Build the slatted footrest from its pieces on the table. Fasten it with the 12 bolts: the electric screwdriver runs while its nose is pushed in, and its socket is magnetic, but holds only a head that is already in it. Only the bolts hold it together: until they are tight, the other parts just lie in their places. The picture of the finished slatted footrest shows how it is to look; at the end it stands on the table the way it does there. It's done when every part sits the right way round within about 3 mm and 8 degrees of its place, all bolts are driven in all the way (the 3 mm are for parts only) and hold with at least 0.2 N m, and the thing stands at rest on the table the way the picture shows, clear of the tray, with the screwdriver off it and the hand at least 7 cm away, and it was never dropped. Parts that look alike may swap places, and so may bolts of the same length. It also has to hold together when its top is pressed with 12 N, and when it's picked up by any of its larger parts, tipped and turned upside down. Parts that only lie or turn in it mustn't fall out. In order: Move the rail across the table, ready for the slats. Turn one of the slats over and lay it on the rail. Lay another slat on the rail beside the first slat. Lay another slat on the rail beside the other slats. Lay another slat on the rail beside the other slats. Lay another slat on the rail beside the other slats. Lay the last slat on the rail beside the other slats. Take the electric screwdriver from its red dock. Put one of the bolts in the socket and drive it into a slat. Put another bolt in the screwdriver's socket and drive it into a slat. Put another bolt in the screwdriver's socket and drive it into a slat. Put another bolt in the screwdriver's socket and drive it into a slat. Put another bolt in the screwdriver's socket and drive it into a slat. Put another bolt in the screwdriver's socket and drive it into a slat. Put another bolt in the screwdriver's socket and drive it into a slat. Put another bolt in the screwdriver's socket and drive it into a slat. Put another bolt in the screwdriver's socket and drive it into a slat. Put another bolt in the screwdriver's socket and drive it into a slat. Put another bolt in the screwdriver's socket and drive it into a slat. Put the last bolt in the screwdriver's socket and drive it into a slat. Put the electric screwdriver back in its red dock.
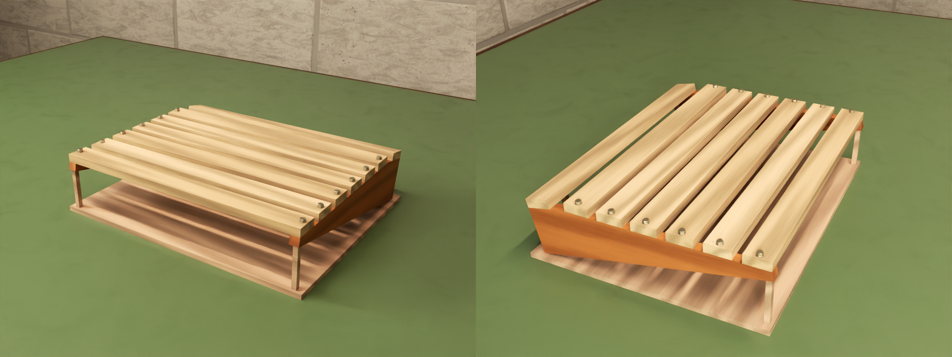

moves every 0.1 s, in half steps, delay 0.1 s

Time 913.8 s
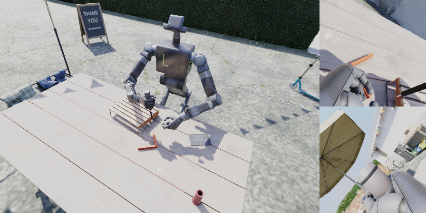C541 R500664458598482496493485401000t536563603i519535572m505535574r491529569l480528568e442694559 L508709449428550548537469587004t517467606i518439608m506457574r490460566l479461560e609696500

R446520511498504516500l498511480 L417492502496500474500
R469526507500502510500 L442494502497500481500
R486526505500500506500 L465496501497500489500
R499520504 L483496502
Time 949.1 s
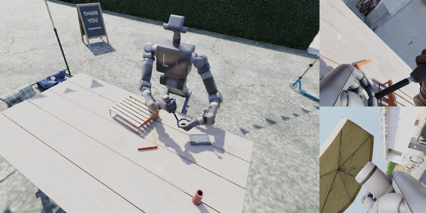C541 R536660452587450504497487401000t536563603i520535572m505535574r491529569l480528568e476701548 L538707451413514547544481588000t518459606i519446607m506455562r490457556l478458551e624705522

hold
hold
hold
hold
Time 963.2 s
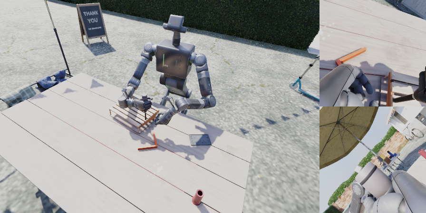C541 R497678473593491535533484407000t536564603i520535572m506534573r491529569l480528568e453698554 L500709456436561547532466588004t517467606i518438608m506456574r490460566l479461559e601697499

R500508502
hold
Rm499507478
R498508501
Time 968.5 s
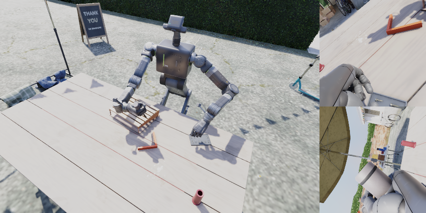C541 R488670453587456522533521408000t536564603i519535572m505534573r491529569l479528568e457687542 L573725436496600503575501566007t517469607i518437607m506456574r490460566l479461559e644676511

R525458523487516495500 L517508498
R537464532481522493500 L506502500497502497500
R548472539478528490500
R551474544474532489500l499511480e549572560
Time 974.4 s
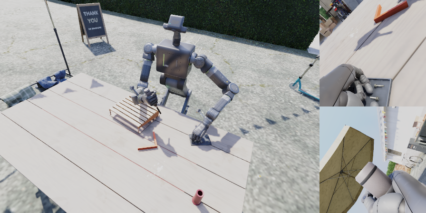C541 R505658466586449504498489401000t536564603i519535572m505534573r491529569l479528568e470710562 L574739440496600495578507562007t517469606i518437607m506456574r490460566l479461559e646681517

Lt500498500i500502500
Ri502510482 Lt500499500i500501500
L498504501t500497500i500502499m500500499r500500499l500500499
Lt501495499i501504498m500500497r500500497l500500497
Lt501495499i501505498l501500497
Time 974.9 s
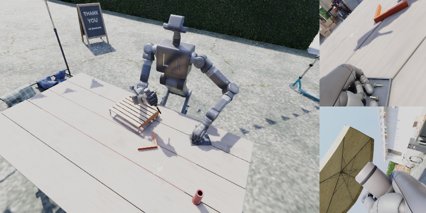C541 R506658466586449504498489401000t536564603i519535572m505534573r491529569l479528568e470710562 L574740440496600495578507562004t517466605i518439607m506456573r490460566l479461559e645681517

Lt501496499m500500497r500500497
L500496502t500497500i500503500m500500497r500500497l501499497
L499498504t500498500i500502500m500500497
L500500502t500498500i500502500m500500497r500500497
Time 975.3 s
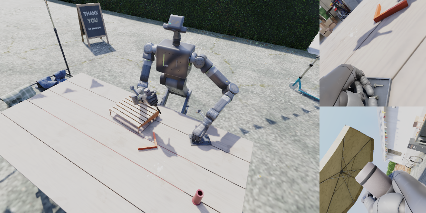C541 R506658466586449504498489401000t536564603i519535572m505534573r491529569l479528568e470710562 L574740440496600495578507562000t518461604i519444605m507456569r490460562l479461555e645681517

L500508502t500497500i500503500m500500497r500499497l500500498
L500504502m500500497l500500498
Ri503510482 L501504504500500500500m500500497r500499497
Lt500497500i500503500m500500497l500499499
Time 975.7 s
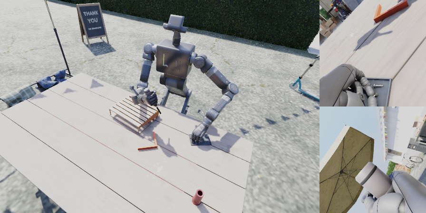C541 R505658466586449504498489401000t536564603i519535572m505534573r491529569l479528568e470710562 L573740440495600494578507562000t518460604i519445605m507456566r490460559l479460553e645681517

Lm500499498r500499498l500499499
hold
Lt501497499i501504499r499499499l500499499
Lr499499499
Lr499498499
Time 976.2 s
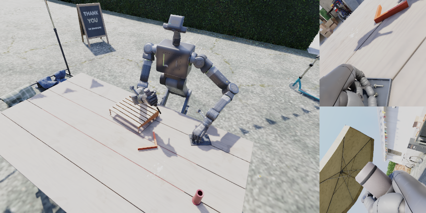C541 R505658466586449504498489401000t536564603i520535572m505534573r491529569l479528568e470710562 L573740440495600494578508562000t518459604i519445606m507455563r490458556l478459551e645681517

Rm499508481
Lr500499500
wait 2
Ri502510482
Rm500507480
hold
L499504504
L499500504
L499494504t500496499
L499486506
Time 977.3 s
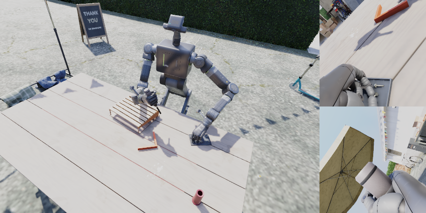C541 R506658466586449504498489401000t536564603i520535572m505534573r491529569l479528568e470710562 L573740440495600494578507563000t518459605i520446606m507455563r490457556l478458551e645681517

L499474504502500500500t500497499
Rr499514482 L497460503503498503500t500496498i500505498
L491450504512496511500
L482450508520492519500
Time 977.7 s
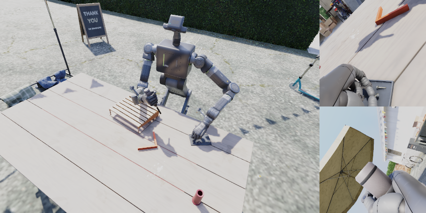C541 R506658466586449504498489401000t536564603i520535572m505534573r491529569l479528568e470710562 L573736440495600496577507563000t518459605i519446607m507455563r490457556l478458551e646679516

R500496502m500507480 L471460509532488531500i501505497
Re488496499 L464474514540484537500
R507496498 L459482516545482542500
R516496496e491494494 L461484517547482543500
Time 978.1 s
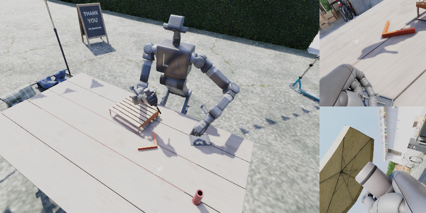C541 R506658466586449504498489401000t536564603i520535572m505534573r492529569l479528568e469710562 L567728443472594518569507572000t518459605i519446607m507455563r490457556l478458551e644681515

R531498491e497494489 L460488519547482543500
R542500488m501507480e499492487 L458488518548480545500
R552502482e502488482 L456490520548480545500
R554502481e501484478 L456492518547482543500
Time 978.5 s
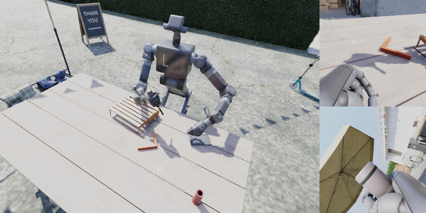C541 R512659463586449504498489401000t536564603i520535572m506534573r492529569l479528568e469708559 L557725447442571540558501582000t518459605i519446607m507455563r490457556l478458551e639689516

R557502479e506484475 L456494520547482543500
R557502477e513484474 L456492520547482543500
R557500477e515482473 L460488521542482539500
R557502479m500507480e513478472 L462484519535486533500
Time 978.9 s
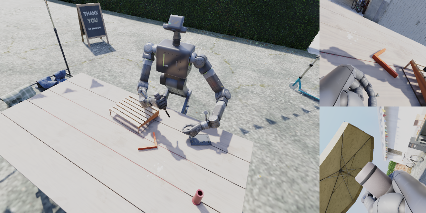C541 R524660458586449504498489401000t536564603i520535572m506534573r492529569l479528568e472705554 L548723451421536549549489587000t518459605i519446607m507455563r490457556l478458551e633697520

R552500482r498514482e513480474 L467480515525490525500
R545500485e512482476 L473478510517494515500
R533500490 L482480506509496506500
R522500493e505488487 L489482503
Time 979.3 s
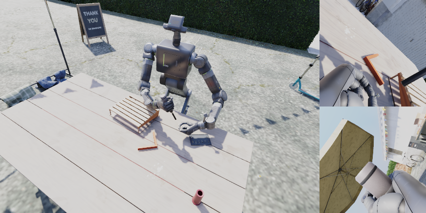C541 R534661454586449504498489401000t536564603i520535572m506534573r491529569l479528568e475702550 L542719453413515548545482587000t518459605i519446607m507455563r490457556l478458551e631700522

R513496499
R504496501
hold
hold
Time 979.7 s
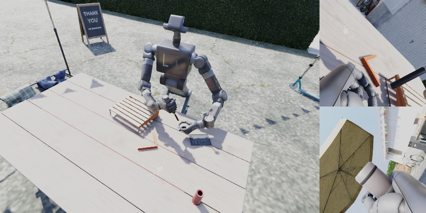C541 R536661453586449504498489401000t536564603i520535572m506534573r491529569l479528568e475701549 L541717453413514547545481587000t518459605i519446607m507455563r490457556l478458551e631700522

hold
Rm499507480
hold
hold
Ri502511483
hold
hold
Rm500507480
hold
hold
hold
Rr498514483l500512481
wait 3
Rl499511480
hold
Lt501496498
Rm501507480r499514482
hold
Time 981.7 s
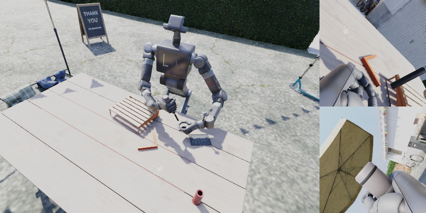C541 R536661453586449504498489401000t536564603i519535572m505534573r491529569l479528568e475701549 L541717453413515547545481588000t518459605i519446607m507455563r490457556l478458551e631700522

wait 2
L498492501
Rl499511480 L498488501
L498482501
Rm500507480 L498478501
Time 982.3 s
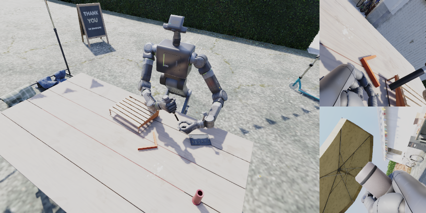C541 R536661453586449504498489401000t536564603i519535572m506534573r491529569l479528568e475701549 L541716453413515547545481587000t518459605i519446607m507455563r490457556l478458551e632699521

L498474500
L498474500
Ri502510482 L498478500
L498482500
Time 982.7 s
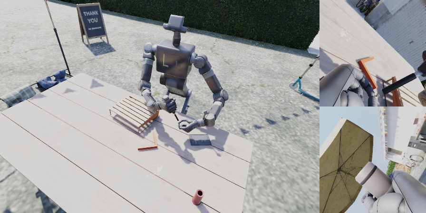C541 R536661453586449504498489401000t536564603i519535572m506534573r491529569l479528568e475701549 L540712452413515547545481588000t518459605i519446607m507455563r490457556l478458551e633698520

Rl498511480
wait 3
Rl499511480
hold
hold
Rm499507480
Rr498513482 L497496503
Rl499511480 L497494503
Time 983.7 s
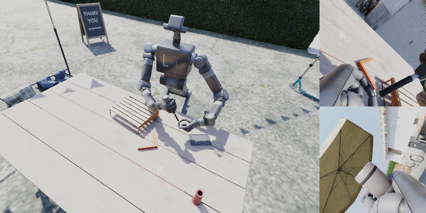C541 R536661453586449504498489401000t536564603i519535572m505534573r491529569l479528568e475701549 L540711452413515547545481588000t518459605i519446607m507455563r490457556l478458551e633698520

L495492503
L495490503
L495488503
Rm500507480
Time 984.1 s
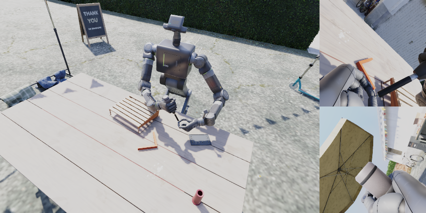C541 R536661453586449504498489401000t536564603i519535572m505534573r491529569l479528568e475701549 L540710452413515547545481588000t518459605i519446607m507455563r490457556l478458551e633697520

L497492503
hold
Rl500511480
hold
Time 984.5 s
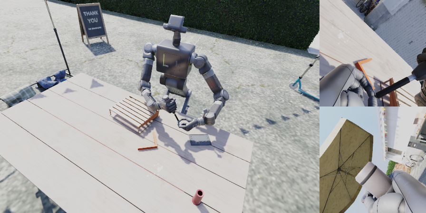C541 R536661453586449504498489401000t536564603i519535572m505534573r491529569l479528568e475701549 L539709452413515547545481588000t518459605i519446607m507455563r490457556l478458551e633697519

hold
Lt502493497i502508495
L497492503t502488493i503512492m500500501l500500501
Rl499511480 L495488503t503487492i503513490
L493486502t502486492i502514490m499500500
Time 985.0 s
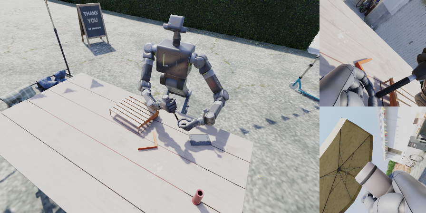C541 R536661453586449504498489401000t536564603i519535572m505534573r491529569l479528568e475701549 L539709452413514547545481587000t518458606i519446607m507455563r490457556l478458551e633697519

Rm501507480 L493486502m500500499
L493486502l500500499
hold
hold
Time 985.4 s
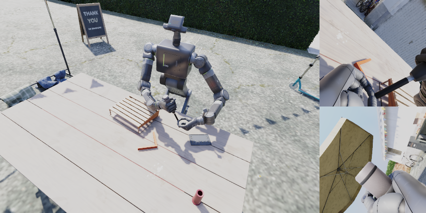C541 R536660453586450504498489401000t536564603i519535572m506534573r491529569l479528568e474701549 L539708452413515548545481587000t517458606i519446607m507455563r490457556l478458551e633697519

L495492503
L495490503
Rm500507480
L495488503
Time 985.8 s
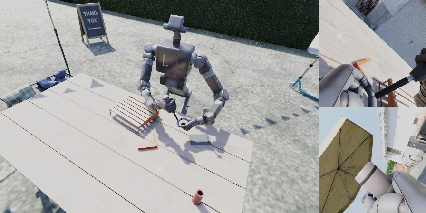C541 R536660453586450504498489401000t536564603i519535572m506534573r491529569l479528568e474701549 L538708452413515548545481587000t517458606i519446607m507455563r490457556l478458551e633697519

hold
Lt503487491
L496490501
hold
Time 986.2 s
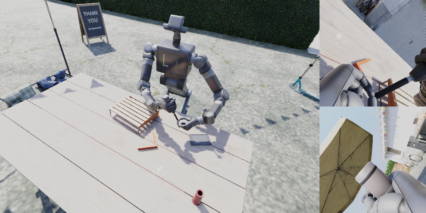C541 R536660453587450504498489401000t536564603i519535572m506534573r491529569l479528568e474701549 L538707452413515548545481587000t517458606i519446607m507455563r490457556l478458551e633697519

hold
hold
Rm499507480
Le471532515
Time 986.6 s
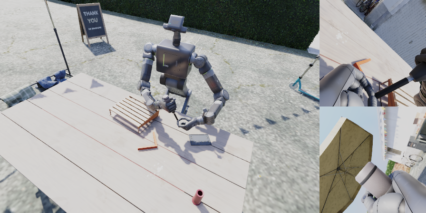C541 R536660453587450504498489401000t536564603i519535572m506534573r491529569l479528568e474701549 L538707452413515548545481587000t517458606i519446607m507455563r490457556l478458551e633697519

hold
Rr499514481
hold
hold
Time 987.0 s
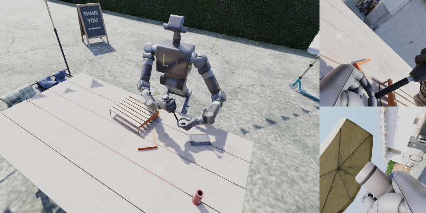C541 R536660453587450504498489401000t536564603i519535572m505534573r491529568l479528568e474701549 L538707452413515547545481587000t517458606i519446607m507455563r490457556l478458551e629701521

hold
hold
Rm500507480 L497492503
L499494504
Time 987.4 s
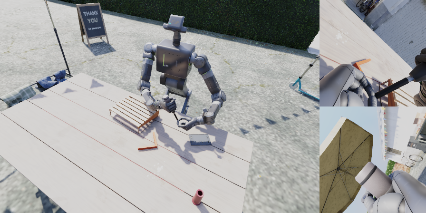C541 R536660453587450504498489401000t536564602i519535572m505534573r492529568l479528568e474701549 L538707452413515548545481587000t517458606i519446607m507455563r490457556l478458551e629701521

Rl498511480 L501498504
L503500505
Rr498514482 L503500503
L501498502t502492495i502509495
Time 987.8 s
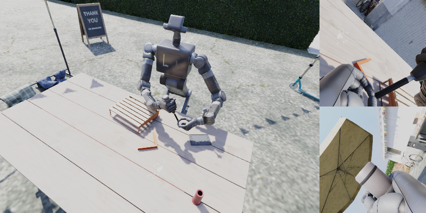C541 R536661453586450504498489401000t536564602i519535572m505534573r492529568l479528568e474701549 L539708453413514547545481587000t517458606i519446607m507455563r490457556l478458551e629701521

Rl499511480 Lt500499499i500502499
L499496504t500501500i500499500
Lt499502500i498498500
Ri503510482l499511479 Lt500503500i499497500
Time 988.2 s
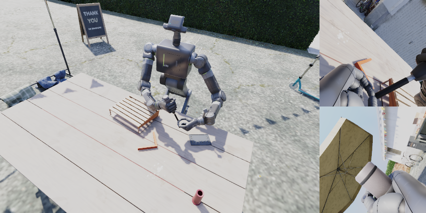C541 R536661453586449504498489401000t536564602i519535572m505534573r491529568l479528568e474701549 L539709453413514547545481587000t517459606i519445607m507455563r490457556l478458551e629701521

Lt500503500i499497500
Lt500506500i499494500m500501503r500502502l501501502
Lt500506500i499494500m500501506r500502504l501501503
Li499494501m500500507r500502507l501502506
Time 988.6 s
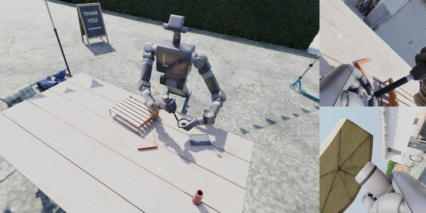C541 R536661453586450504498489401000t536564602i520535572m505534573r491529568l479528567e475701549 L539708453413514547545482588002t517465606i518439607m507456565r490458558l478459552e629701521

Li499498501m500500506l500500504
Li500501501m500500506l500501502
L502498500i500502500r500500502l500500502
L507498496r500500502
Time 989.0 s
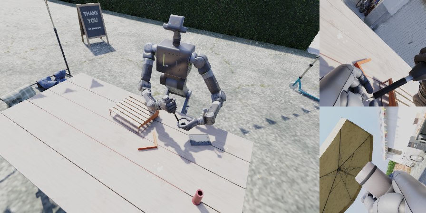C541 R536661453586449504498489401000t536564602i520535572m505534573r491529568l479528567e475701549 L539708453413514547545482588005t517467606i518437608m507456572r490459563l478460556e629701521

Re492496498 L517500490r500500502
R494494509499498504500m501507480l500511480 L521500489r500500502l501500502
R479494517498496508500i502510483e452490500 L515500491500500494500
R462496530497492514500 L496496499497502487500
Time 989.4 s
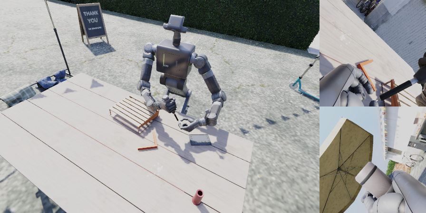C541 R535661454587450505500488401000t536564602i520535572m506534572r491529568l479528567e471700549 L543709450413515547545481587005t517467606i518438608m507456574r490459566l479460559e630700520

R440496543495486519500e420488515 L467496510497502479500
R426498556493482527500 L436496523497502472500
R414498565492480531500 L412494531494502466500
R409502568492478533500m500507480 L400492537493502461500
